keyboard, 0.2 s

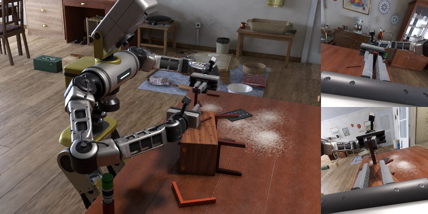R 130 573 1269, 38 0 93, 93 0 -38, 26. L 151 528 1326, -38 1 -93, -93 0 38, 9. Base. Camera 885, 1 41 91, 100 -2 0

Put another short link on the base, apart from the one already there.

L> a2 s8 x9
